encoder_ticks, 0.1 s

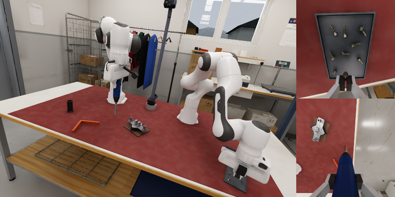R joints -13 22 50 93 -17 73 -50, 616 -46 364, 0 0 -100, 100 0 0, 34. L joints -11 37 -15 113 17 31 -56, 605 626 44, 0 0 -100, 31 95 0, 3. Camera 1262 304 576, -90 -25 -35, -31 94 13
1902,2294,2616,3112,1851,2881,1482,34,1925,2474,1879,3334,2245,2403,1411,3

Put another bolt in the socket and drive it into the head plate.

1901,2293,2616,3111,1851,2882,1482,24,1930,2455,1872,3340,2236,2420,1417,0
